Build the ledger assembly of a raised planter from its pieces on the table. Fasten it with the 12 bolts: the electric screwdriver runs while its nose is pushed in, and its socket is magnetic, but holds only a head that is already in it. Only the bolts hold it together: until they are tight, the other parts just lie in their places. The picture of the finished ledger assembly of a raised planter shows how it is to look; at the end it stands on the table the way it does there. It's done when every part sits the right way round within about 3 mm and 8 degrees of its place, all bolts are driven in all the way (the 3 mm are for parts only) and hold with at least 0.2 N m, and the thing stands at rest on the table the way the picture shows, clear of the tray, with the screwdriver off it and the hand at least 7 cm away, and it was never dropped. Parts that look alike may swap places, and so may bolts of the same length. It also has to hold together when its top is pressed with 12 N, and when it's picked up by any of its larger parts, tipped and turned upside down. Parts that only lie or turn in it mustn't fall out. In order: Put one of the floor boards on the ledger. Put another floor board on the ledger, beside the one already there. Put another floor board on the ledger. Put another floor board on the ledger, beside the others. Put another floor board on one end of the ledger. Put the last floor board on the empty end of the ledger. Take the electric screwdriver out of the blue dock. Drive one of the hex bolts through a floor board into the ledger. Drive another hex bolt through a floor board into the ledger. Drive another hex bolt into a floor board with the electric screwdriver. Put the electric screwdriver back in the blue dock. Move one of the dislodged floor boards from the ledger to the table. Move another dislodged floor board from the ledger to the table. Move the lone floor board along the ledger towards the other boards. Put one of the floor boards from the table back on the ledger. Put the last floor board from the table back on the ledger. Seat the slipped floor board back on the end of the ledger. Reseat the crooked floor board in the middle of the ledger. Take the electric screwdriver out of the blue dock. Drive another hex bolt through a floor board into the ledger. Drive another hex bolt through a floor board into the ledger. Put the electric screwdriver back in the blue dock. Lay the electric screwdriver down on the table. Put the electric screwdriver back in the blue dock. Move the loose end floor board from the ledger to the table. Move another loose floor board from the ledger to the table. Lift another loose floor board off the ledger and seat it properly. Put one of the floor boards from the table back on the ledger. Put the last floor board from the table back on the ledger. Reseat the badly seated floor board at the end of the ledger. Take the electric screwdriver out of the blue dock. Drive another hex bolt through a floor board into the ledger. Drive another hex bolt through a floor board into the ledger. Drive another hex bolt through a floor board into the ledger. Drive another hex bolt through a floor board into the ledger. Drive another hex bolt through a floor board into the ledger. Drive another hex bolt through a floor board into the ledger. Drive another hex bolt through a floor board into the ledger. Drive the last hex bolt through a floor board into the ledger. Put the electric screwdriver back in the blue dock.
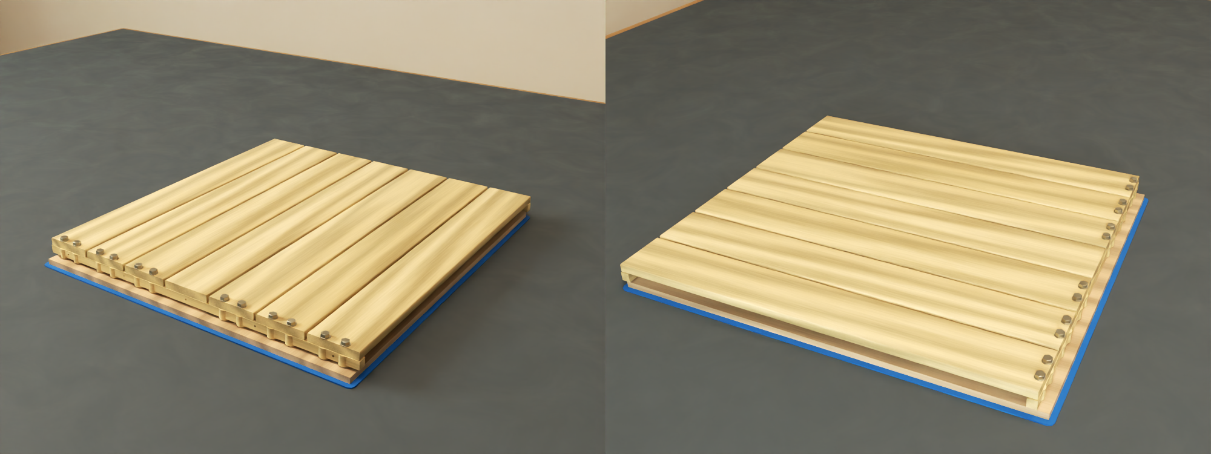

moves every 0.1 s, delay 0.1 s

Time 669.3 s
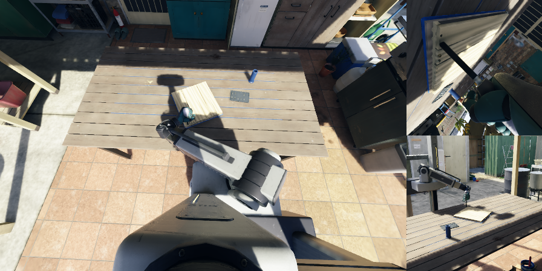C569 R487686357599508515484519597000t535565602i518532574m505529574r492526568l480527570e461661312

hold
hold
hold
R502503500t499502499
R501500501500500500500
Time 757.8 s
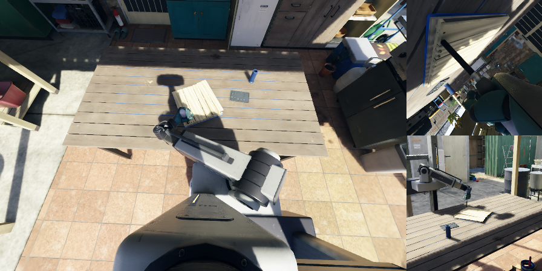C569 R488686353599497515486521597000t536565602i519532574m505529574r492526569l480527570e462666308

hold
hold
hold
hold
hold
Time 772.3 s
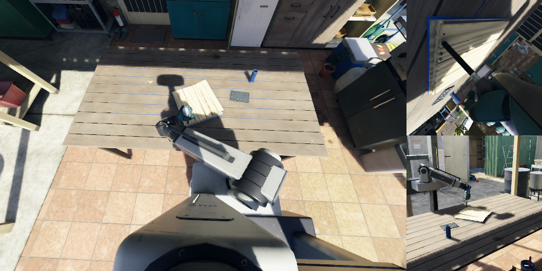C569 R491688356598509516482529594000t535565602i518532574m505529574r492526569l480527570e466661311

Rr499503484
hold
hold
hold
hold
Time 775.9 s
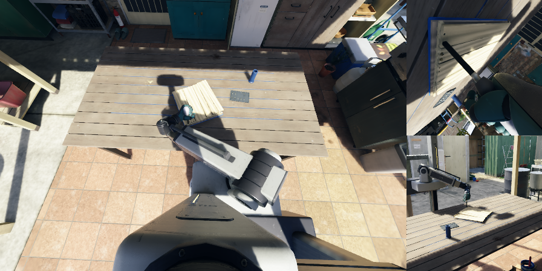C569 R492688357598512517480531593000t536565602i518532574m505529574r492526569l480527570e467659312

hold
Rl502500484
hold
hold
hold
hold
hold
Rt499503498l503501484
hold
hold
Rr499503485
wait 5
Rt498502499
hold
Rr500504486
hold
Rl502500484
hold
Rt499503499
hold
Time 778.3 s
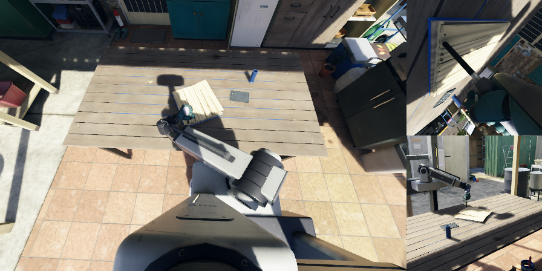C569 R492688357598512517480532593000t536565602i518532574m505529574r492526569l480527570e467659312

hold
Rl503501484
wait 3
Rr499503485
Rt498504498
hold
hold
Rl503500484
Rt499504497
hold
R504501504499504501500
R504500503501504500500
R503500502501503499500
R502500501501503499500t498503498
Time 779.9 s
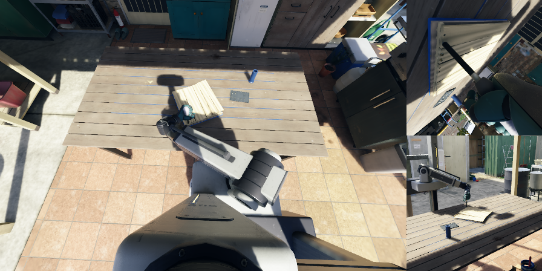C569 R491688357598511517481530593000t536566601i518532574m505529574r491526569l480527570e467660311

R503499501501504500500r500503485
hold
hold
hold
hold
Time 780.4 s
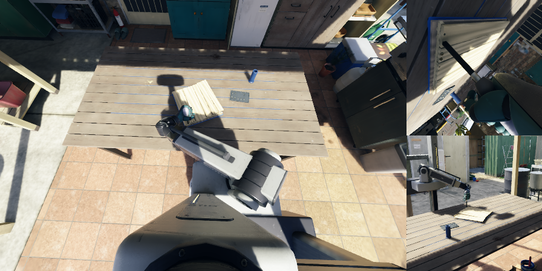C569 R491687356598510516482529594000t536566601i518532574m505529574r492526569l480527570e466660310

hold
Rt499503499
hold
hold
hold
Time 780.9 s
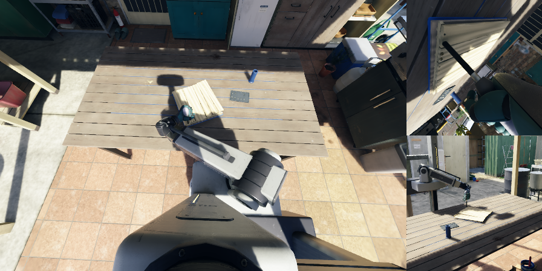C569 R491687356598510516482529594000t536565602i518532574m505529574r492526569l480527570e466660310

R502500503501502500500
R501500502502502499500
R501499500502502499500t498503498
R501498499503503499500
hold
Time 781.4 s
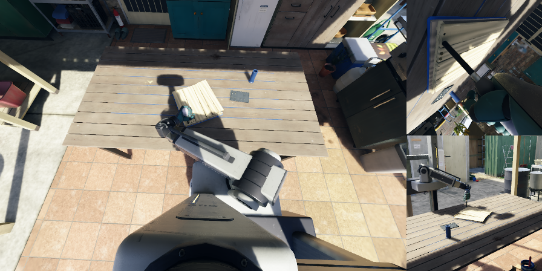C569 R491687355598507516482526595000t536565602i518532574m505529574r492526569l480527570e465662309

hold
hold
hold
hold
hold
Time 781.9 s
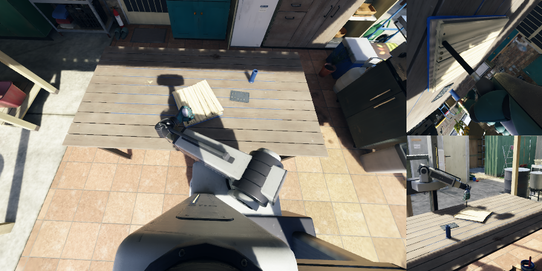C569 R491687354599507515484526595000t536565602i518532574m505529574r492526569l480527570e465662309

Rl502500483
hold
hold
hold
R501499501502501500500
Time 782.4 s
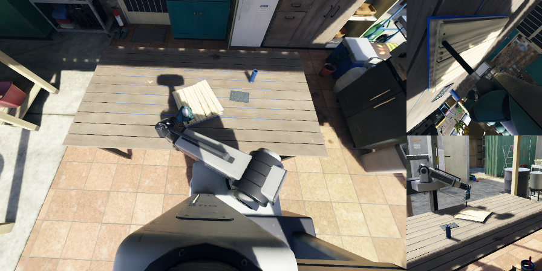C569 R491687354599507515484526595000t536565602i518532574m505529574r492526569l480527570e465662309

R500499500r499503485
R500499500503501500500
hold
Rt499504498
Rl503500483
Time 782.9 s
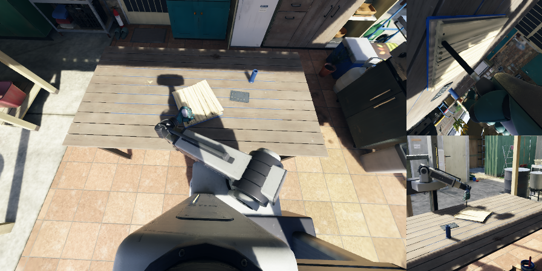C569 R490687354599505515484524596000t536565602i518532574m505529574r492526570l480527570e464663309

hold
hold
Rt498504498
Rr499503484
hold
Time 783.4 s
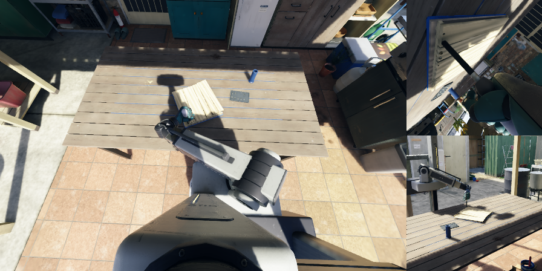C569 R490687354599505515484524596000t536565602i519532574m505529574r492526570l480527570e464663309

Rl502500482
hold
Rr500503484
hold
hold
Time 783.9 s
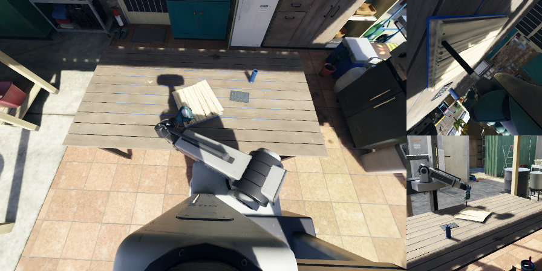C569 R490687354599505515484524596000t536565602i519532574m505529574r492526569l480527570e464663309

hold
hold
hold
Rr499503484
hold
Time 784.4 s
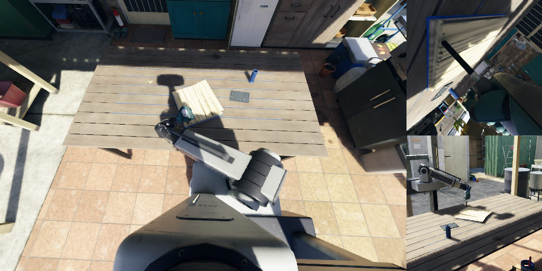C569 R490687354599505515484524596000t536565602i519532574m505529574r492526569l480527570e464663309

hold
hold
Rl503500482
Rt498505497
hold
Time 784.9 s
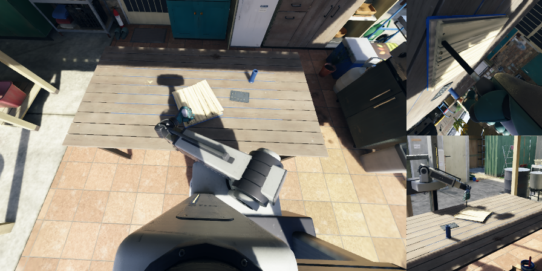C569 R490687354599505515484524596000t536565602i519532574m505529574r492526569l480527570e464663309

hold
hold
Rr499503483
hold
Rl502499481
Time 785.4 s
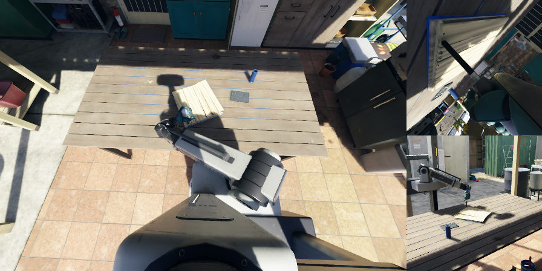C569 R490687354599505515484524596000t536565602i519532574m505529574r492526569l480527570e464663309

hold
Rr500503483
hold
hold
Rt499504498
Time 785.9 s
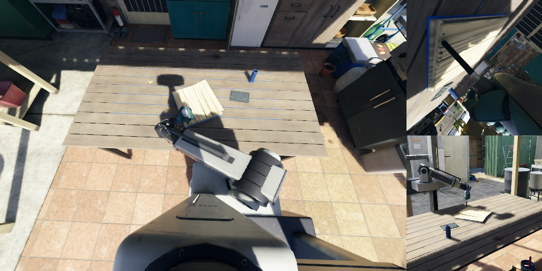C569 R490687354599505515484524596000t536565602i519532574m505529574r492526569l480527570e464663309

Rl503500481
hold
hold
hold
hold
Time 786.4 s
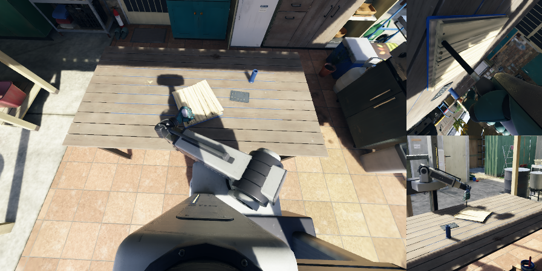C569 R490687354599505515484524596000t536565602i519532574m505529574r492526569l480527570e464663309

hold
Rr499503483
hold
hold
hold
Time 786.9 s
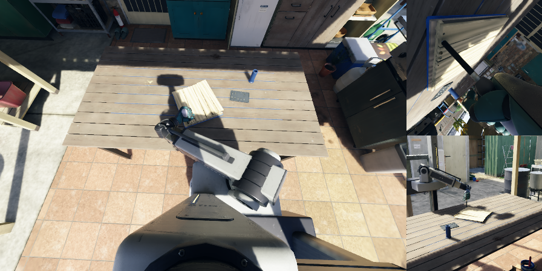C569 R490687354599505515484524596000t536565602i519532574m505529574r492526569l480527570e464663309

hold
Rt498505497
Rl502499481
hold
hold
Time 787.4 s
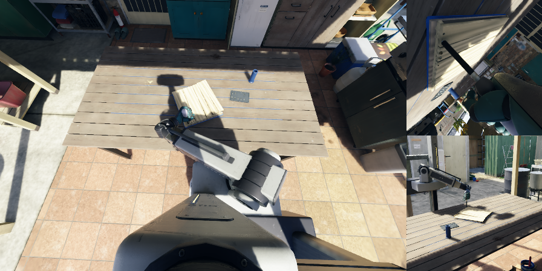C569 R490687354599505515484524596000t536565602i519532574m505529574r492526569l480527570e464663309

hold
hold
hold
Rt498504497l503500481
Rr499502482
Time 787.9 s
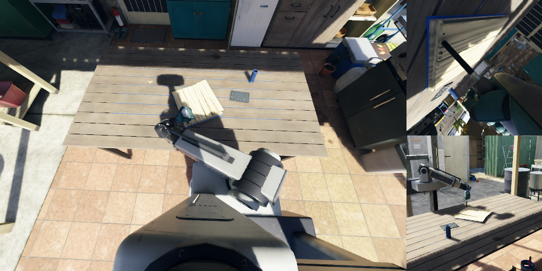C569 R490687354599505515484524596000t536565602i519532574m505529574r492526569l480527570e464663309

hold
hold
hold
Rt498504498
hold
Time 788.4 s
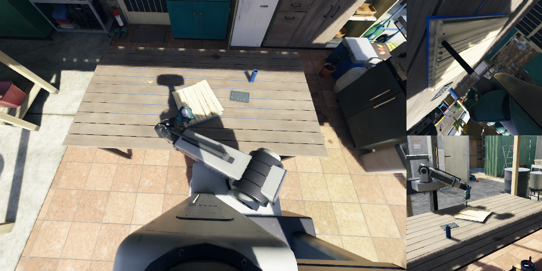C569 R490687354599505515484524596000t536566601i519532574m505529574r491526569l480527570e464663309

hold
R502500502
R502501502t498503498r500503483
R502502502
R503502502t498503499
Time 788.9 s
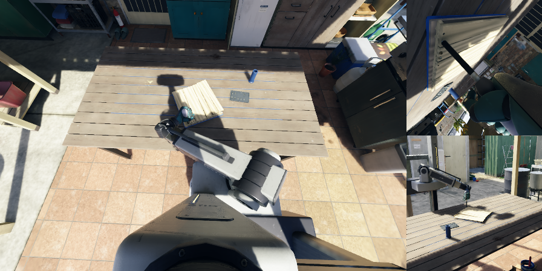C569 R490687354599506515484524596000t535565601i519532574m505529574r492526569l480527570e465663309

R503502502l502500481
R502502502
R502503502
R502503502t499504498
hold
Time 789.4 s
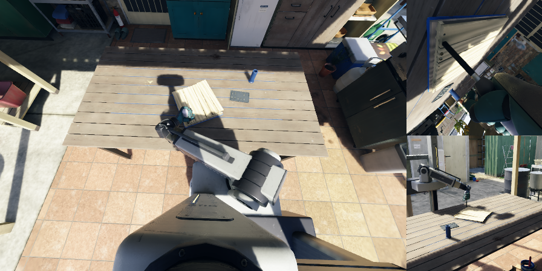C569 R486685357599507515483524596000t535565602i518532574m505529574r492526569l480527570e461660312

R502502502l503500481
Rt499505497
R504502501
hold
R504503500
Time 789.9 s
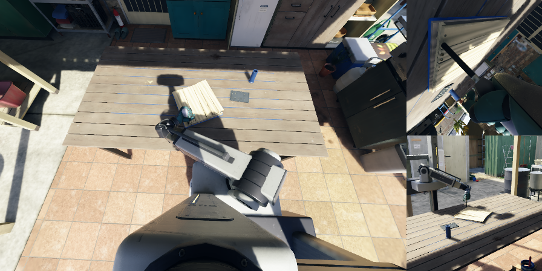C569 R491688355599506515484526595000t536564603i518532574m505529574r491526569l479527570e465663310

Rt498506496
R504502499
Rr501502482
R502502499t499506496l503499480
hold
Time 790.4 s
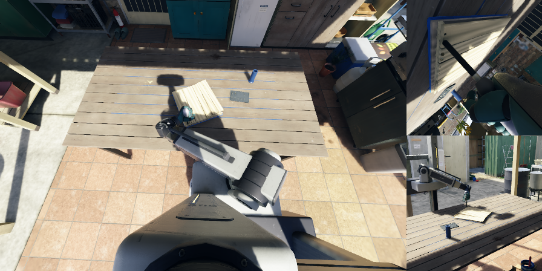C569 R486685357599508515483524596000t535566601i518532574m505529574r492526569l480527570e461660312

R502503502r500502482
R504503502
hold
Rt498505497
Rr501502481
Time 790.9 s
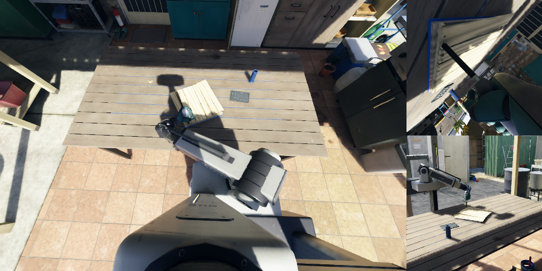C569 R490689355599506515484525595000t536566601i518532574m505529574r491526569l479527570e465664310

R505503500
hold
hold
R505504499l502501478
R504504499
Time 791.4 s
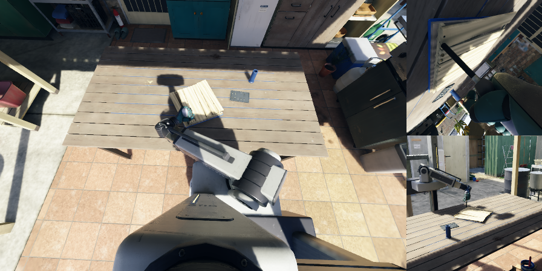C569 R490689355599506514485527595000t535565602i518532574m505529574r492526569l479527570e464663310

hold
R504504500l503502478
hold
hold
Rt499506497
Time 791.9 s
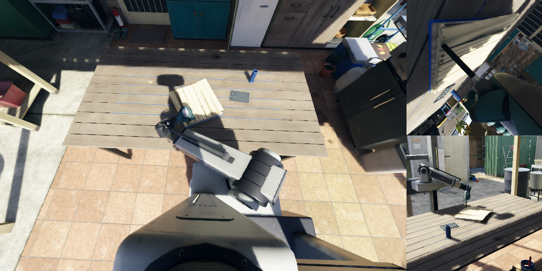C569 R490689354599508514484526595000t535565602i518532574m505529574r492525569l479527569e465663310

R503505501
hold
Rl504502478
hold
hold
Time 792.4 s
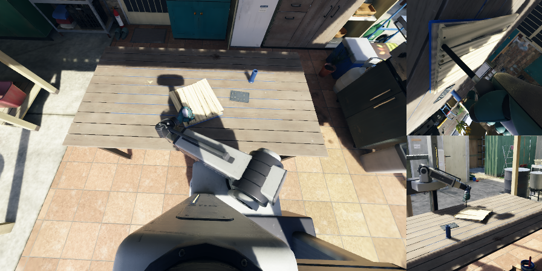C569 R486686358599508514484526595000t536565602i518532574m505529574r492525569l479527569e460660313

hold
hold
Rr501503482
hold
hold
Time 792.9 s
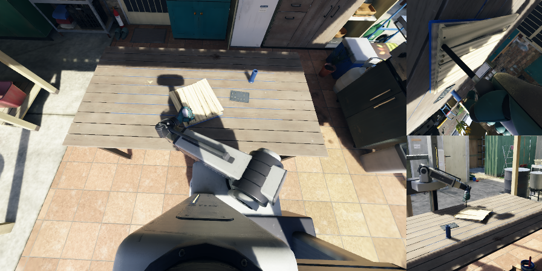C569 R486686358599508514484526595000t536565602i518532574m505529574r492526569l479527569e460660313

hold
Rr501503482
hold
hold
Rt498506496
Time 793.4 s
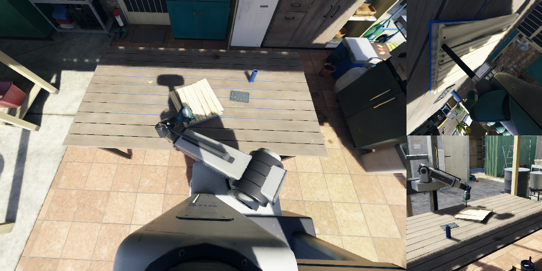C569 R486686358599508514484526595000t536565602i518532574m505529574r492526569l479527569e460660313

hold
Rl503501478
hold
hold
hold
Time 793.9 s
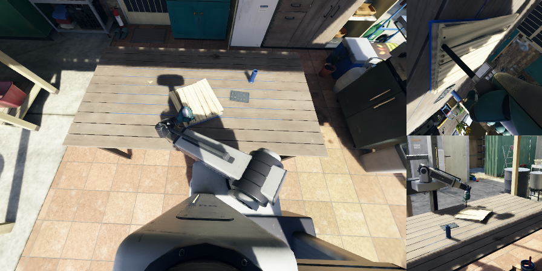C569 R486686358599508514484526595000t535565602i518532574m505529574r492526569l479527569e460660313

hold
hold
hold
hold
hold
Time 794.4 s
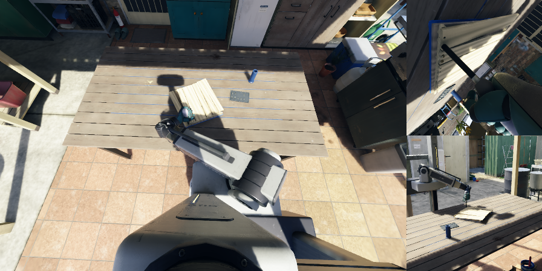C569 R486686358599508514484526595000t535565602i518532574m505529574r492526569l479527569e460660313

hold
Rr500503483
hold
hold
Rt499505497
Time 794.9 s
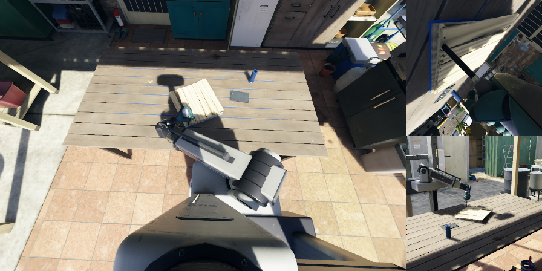C569 R486686358599508514484526595000t535565602i518532574m505529574r492526569l479527569e460660313

hold
hold
hold
hold
hold
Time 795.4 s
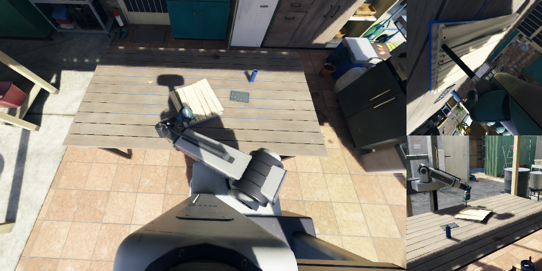C569 R486686358599508514484526595000t536565602i518532574m505529574r492526569l479527569e460660313

hold
hold
hold
hold
hold
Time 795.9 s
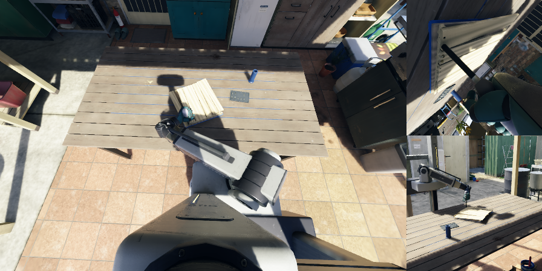C569 R486686358599508514484526595000t536565602i518532574m505529574r492526569l479527569e461660313

Rt498505497
hold
hold
hold
hold
